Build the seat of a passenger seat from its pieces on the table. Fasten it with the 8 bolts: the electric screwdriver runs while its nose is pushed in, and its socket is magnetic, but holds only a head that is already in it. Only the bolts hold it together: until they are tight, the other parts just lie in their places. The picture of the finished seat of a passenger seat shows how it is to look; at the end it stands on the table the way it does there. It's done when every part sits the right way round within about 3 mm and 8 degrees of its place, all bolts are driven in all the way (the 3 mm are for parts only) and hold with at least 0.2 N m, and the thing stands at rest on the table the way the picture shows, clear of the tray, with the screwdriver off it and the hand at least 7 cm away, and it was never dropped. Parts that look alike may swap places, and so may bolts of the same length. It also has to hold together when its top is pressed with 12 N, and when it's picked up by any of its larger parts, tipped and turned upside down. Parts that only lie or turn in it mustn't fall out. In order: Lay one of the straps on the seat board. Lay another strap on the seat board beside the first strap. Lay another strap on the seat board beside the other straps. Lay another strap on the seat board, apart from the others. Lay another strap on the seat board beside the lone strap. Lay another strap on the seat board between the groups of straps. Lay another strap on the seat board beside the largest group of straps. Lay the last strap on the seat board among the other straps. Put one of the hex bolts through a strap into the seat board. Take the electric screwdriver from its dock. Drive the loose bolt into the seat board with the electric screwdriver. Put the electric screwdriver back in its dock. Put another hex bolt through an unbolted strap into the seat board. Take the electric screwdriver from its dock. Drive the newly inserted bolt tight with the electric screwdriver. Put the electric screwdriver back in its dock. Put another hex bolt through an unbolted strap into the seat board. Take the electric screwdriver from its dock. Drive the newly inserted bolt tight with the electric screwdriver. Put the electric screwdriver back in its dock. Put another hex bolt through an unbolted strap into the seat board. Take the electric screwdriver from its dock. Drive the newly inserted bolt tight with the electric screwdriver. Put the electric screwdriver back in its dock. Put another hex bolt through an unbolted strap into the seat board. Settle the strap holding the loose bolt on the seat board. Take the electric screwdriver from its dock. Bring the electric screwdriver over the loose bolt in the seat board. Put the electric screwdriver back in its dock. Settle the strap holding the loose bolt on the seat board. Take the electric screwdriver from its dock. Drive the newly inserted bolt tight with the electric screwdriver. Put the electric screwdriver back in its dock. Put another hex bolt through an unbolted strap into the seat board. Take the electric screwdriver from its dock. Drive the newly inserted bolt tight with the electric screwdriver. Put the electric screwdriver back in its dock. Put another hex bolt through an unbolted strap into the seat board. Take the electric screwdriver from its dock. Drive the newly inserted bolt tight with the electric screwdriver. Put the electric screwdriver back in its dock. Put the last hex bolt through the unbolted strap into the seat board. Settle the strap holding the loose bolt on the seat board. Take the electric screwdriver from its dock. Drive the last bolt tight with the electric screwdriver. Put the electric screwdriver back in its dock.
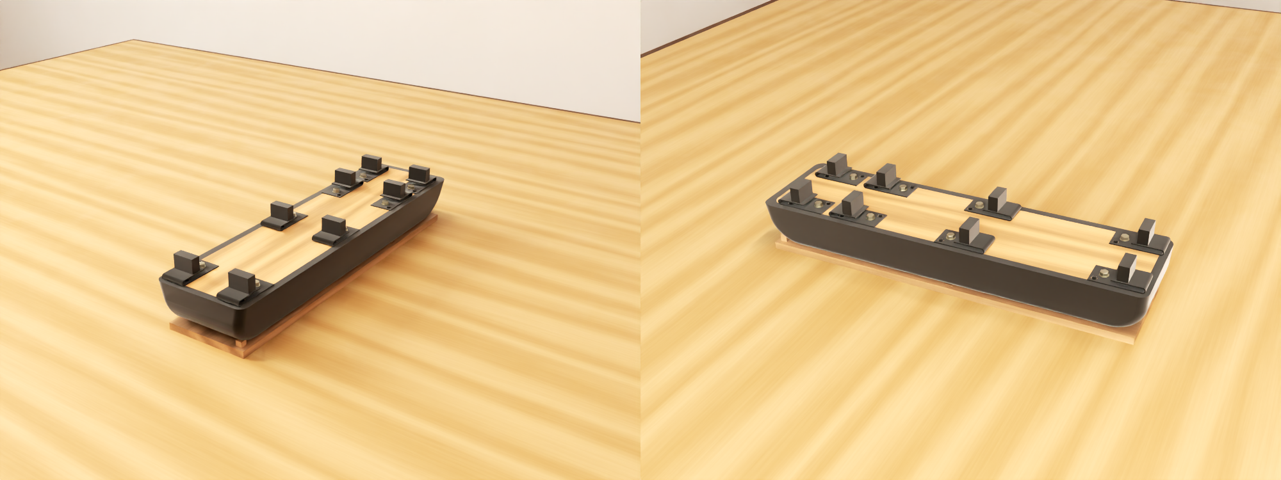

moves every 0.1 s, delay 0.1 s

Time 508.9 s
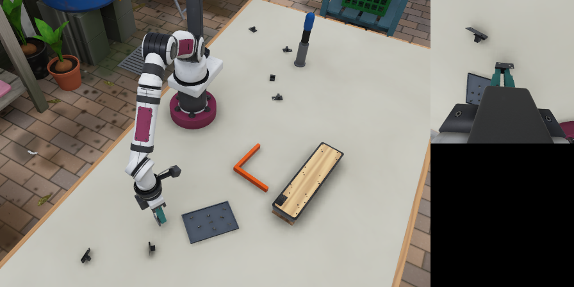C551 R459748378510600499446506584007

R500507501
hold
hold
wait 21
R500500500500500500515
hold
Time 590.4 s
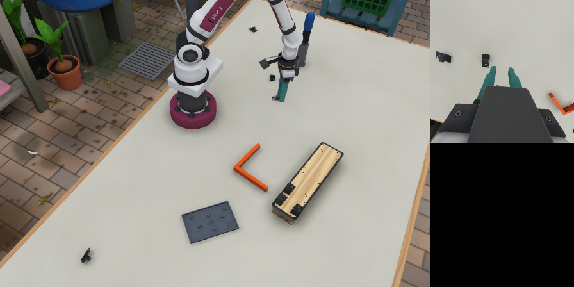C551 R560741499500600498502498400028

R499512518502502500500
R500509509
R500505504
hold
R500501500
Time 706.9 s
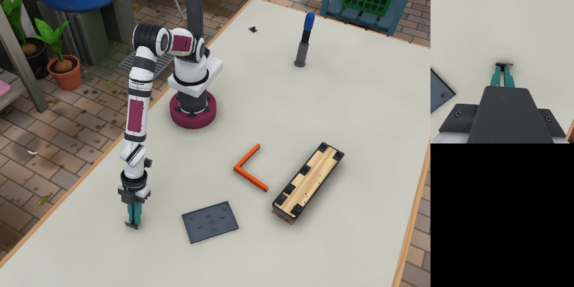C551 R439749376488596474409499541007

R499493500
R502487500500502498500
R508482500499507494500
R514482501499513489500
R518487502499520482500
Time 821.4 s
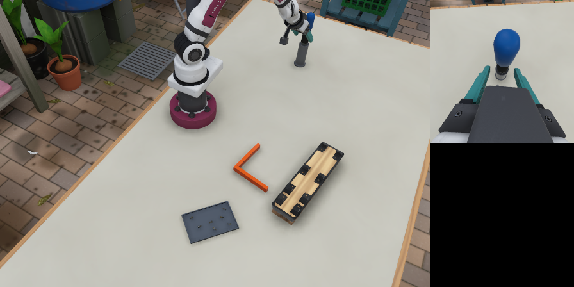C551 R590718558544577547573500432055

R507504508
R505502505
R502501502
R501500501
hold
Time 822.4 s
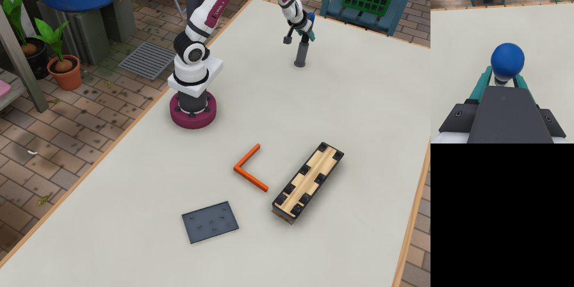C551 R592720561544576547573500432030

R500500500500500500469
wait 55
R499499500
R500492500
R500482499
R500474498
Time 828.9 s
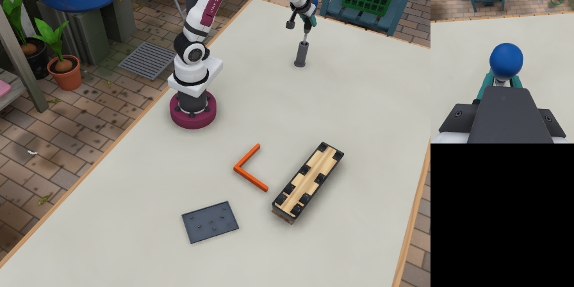C551 R592698559544576547573500432029

R499478467500501500500
R499492453498502500500
R498497448498503500500
R496498447498504501500
R496499449498505502500
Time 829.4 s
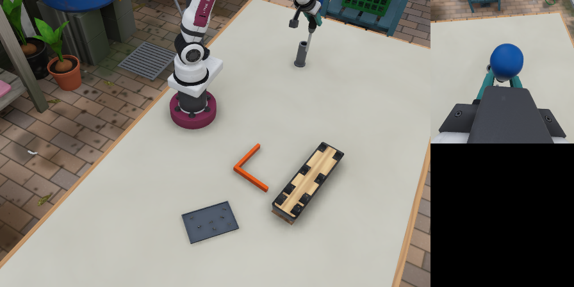C551 R591692538546577545571499429029

R497499449498506501500
R498499450498506501500
R498499450499505501500
R499498450499505501500
R500498449498506501500
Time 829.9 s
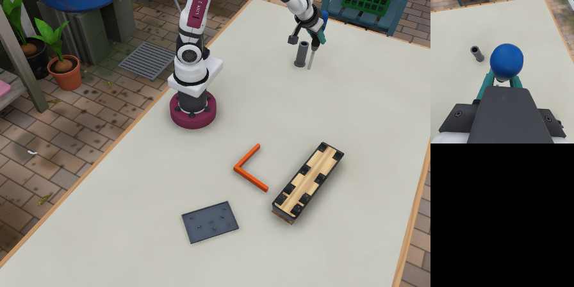C551 R589691510548578540564500423029

R500500448499506501500
R500501448499505501500
R499501448499506501500
R499500448499506500500
R499500448499505500500
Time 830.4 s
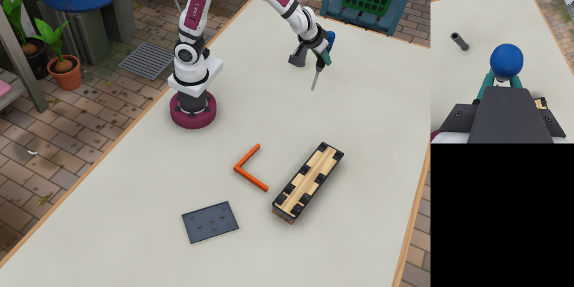C551 R588691482550579534555501417029

R498501448500505500500
R497502447500506500500
R496503448500506499500
R494502449500506499500
R494501449499506499500
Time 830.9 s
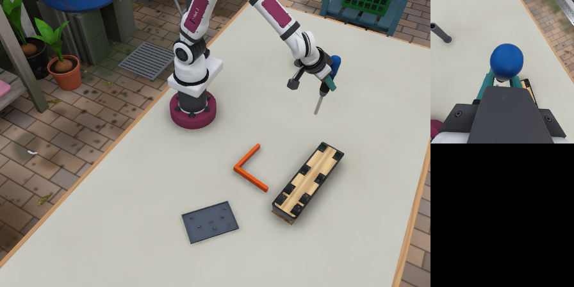C551 R585692451554579529546501411029

R495502450499505499500
R497503450500505499500
R497505449500506498500
R496507449500506498500
R497508450500505498500
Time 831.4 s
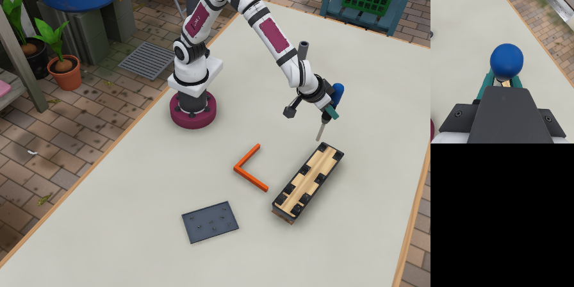C551 R582694426557578525538501408029

R497510454499504498500
R498511465499504498500
R499511476
R500509486499502499500
R500507494
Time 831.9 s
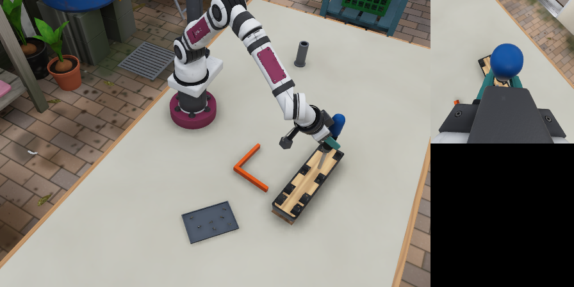C551 R580701407560577521533501405029

hold
hold
R500499499
hold
R500499500
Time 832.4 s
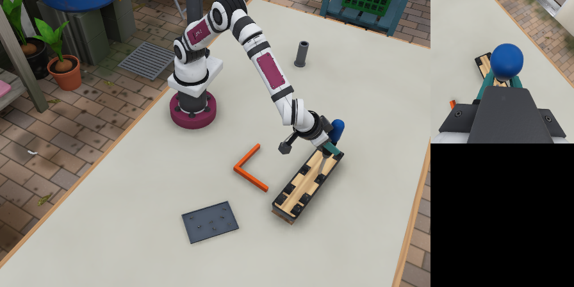C551 R580702407561577521532500405029

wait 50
R500501500
R500503499
R500505498
R500505498
R501505498
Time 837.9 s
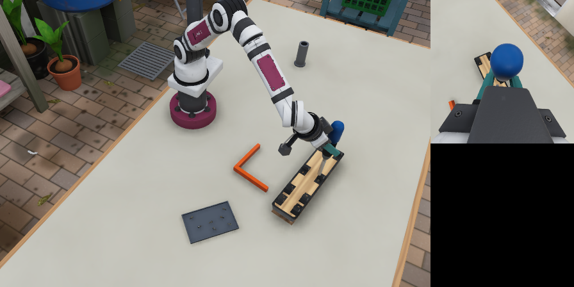C551 R580704406561577521532500405029

R501504498
R500504498
R500504498
R500504499
R500503499
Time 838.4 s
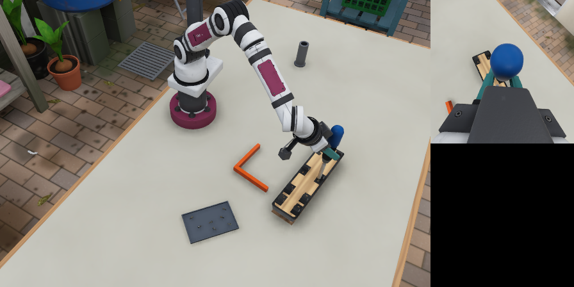C551 R581707405561577521532500405029

R500502499
R500502499
hold
R500500500
R500500500
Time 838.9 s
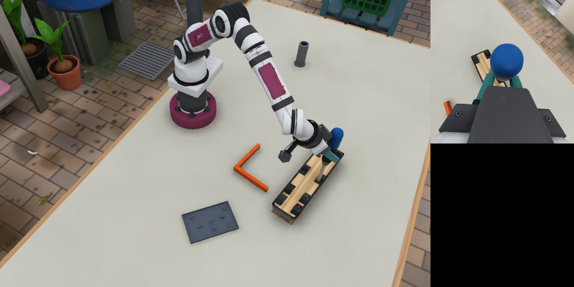C551 R581708405561577521532500405029

hold
R500500500
R500501500
hold
R500500500
R500500500
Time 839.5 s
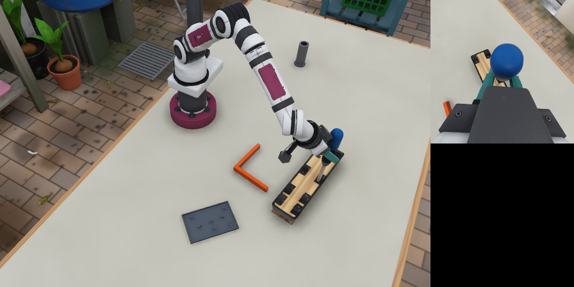C551 R581709405561577521532500405029

R500501500
R500501500
R500501500
hold
R500501500
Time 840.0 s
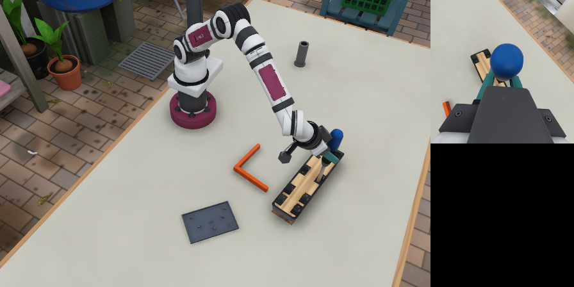C551 R581709405561577521532500405029

hold
R500502500
hold
R500503500
hold
R501503500
hold
R500503500
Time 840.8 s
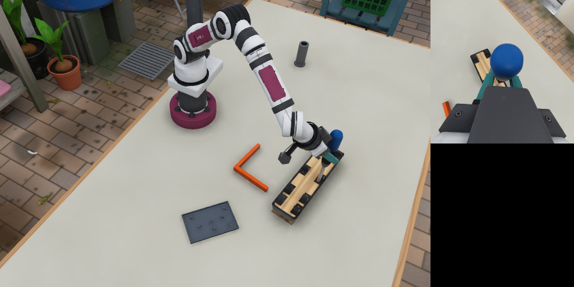C551 R581710405560577521532500405029

R500504500
hold
hold
hold
hold
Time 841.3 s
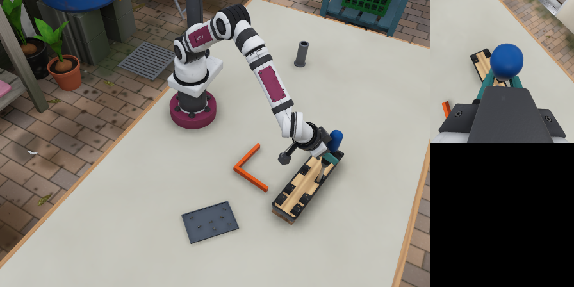C551 R581710405561577521532500405029

hold
hold
hold
hold
R500503500
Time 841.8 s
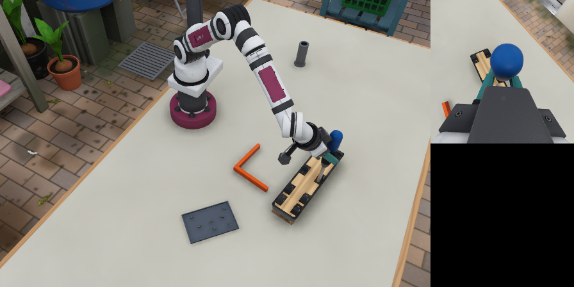C551 R581710405561577521532500405029

hold
R500503501
R500503501500500500500
R499503501
R499503500
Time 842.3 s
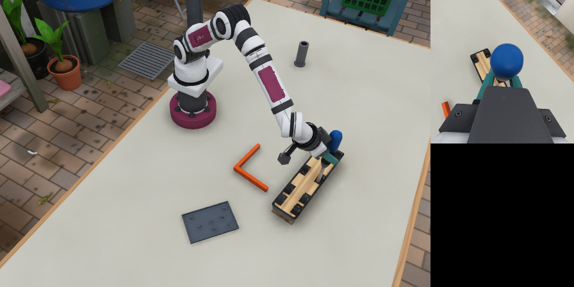C551 R581711405561576520532500405029

R500503500
hold
hold
R500503501
hold
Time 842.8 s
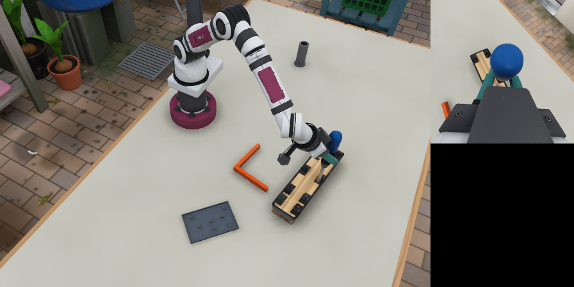C551 R581711405561576521532500405029

hold
hold
hold
hold
hold
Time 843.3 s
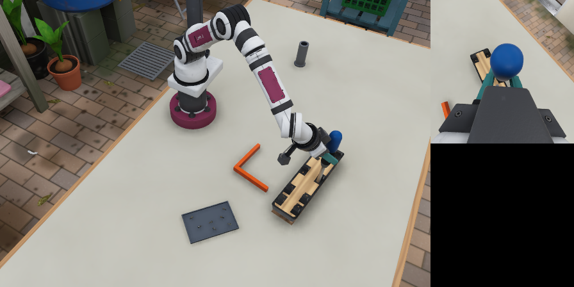C551 R581711405561576521532500405029

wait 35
R500501500
R500498500
R500497500
R499499499
R497499497501500499500
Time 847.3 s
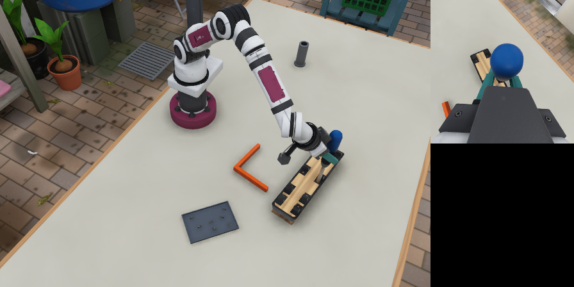C551 R581710405561576521532500405029

R495498495502500498500
R493498494503500497500
R491498493504500495500
R490499492505500494500
R489500491506500494500
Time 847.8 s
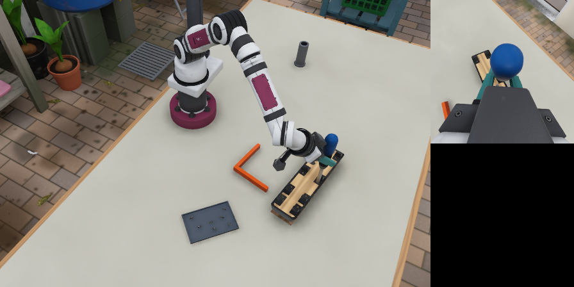C551 R577710401568568527533504406029

R488500491507500493500
R488500491508500492500
R489501491508500492500
R490503491507500492500
R490504492507500492500
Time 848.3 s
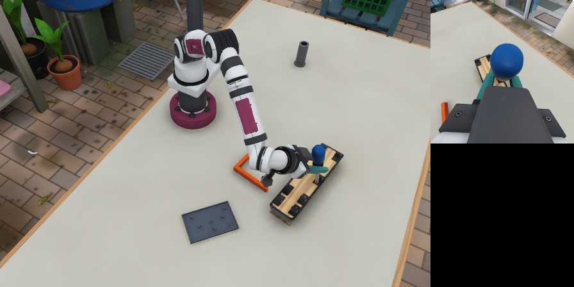C551 R572710397578553535534511407029

R491504493507500493500
R493503495506500494500
R496502497505500495500
R497501498504500497500
R498499499502500499500
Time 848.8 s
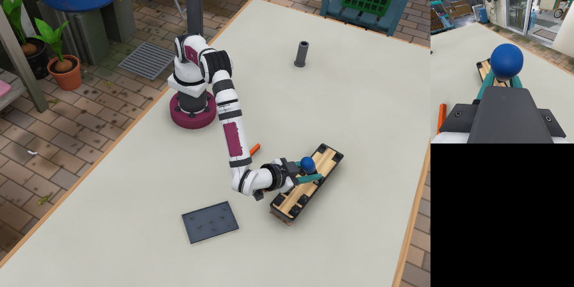C551 R568712394584538539536517408029

R499497500502500499500
R499496499
R499496498
hold
hold
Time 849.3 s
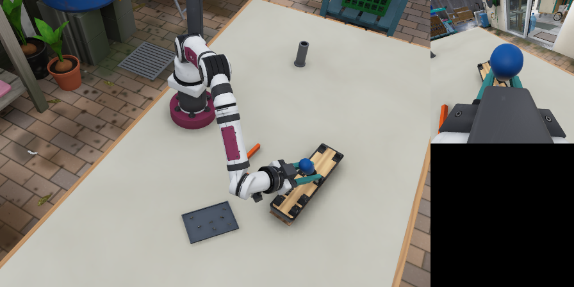C551 R567711393584536540536518408029

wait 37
R499495500
R499489499
R501483510499499501500
R504478528499498502500
R507478541500496504500
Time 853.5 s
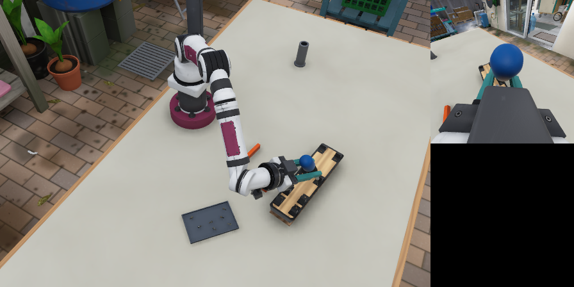C551 R567705397584537540536518408029

R510482548499494505500
R512485550499493506500
R512487551499492507500
R512487551498492507500
R512488551497493506500
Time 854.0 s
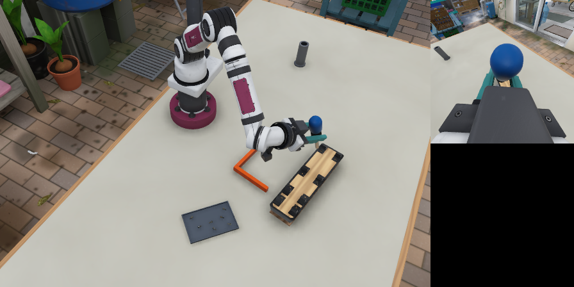C551 R574697423575547547543520412029

R511489552497493505500
R510490551497493505500
R510492550497494505500
R510493550497494505500
R509493551496494505500
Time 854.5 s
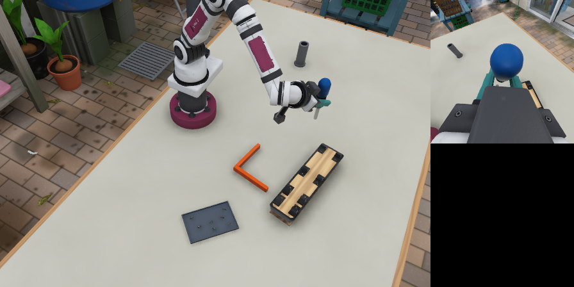C551 R580692451564558551550519416029

R509491552496494504500
R509491552496494503500
R508493552496494503500
R507495552496495502500
R506496552496495502500
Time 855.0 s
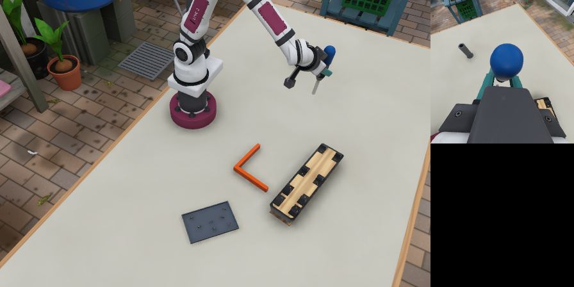C551 R586688479554567551557516420029

R505496552496495502500
R505495552496495501500
R504495552496495500500
R503494552497495500500
R503494552497495500500
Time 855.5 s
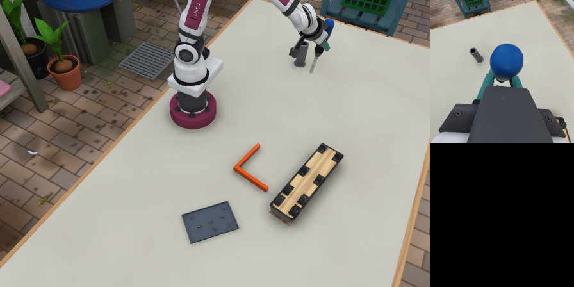C551 R589687507547573549564511424029

R503495553496495499500
R503496554497496498500
R504497554497496498500
R504499553498495498500
R502502553498495498500
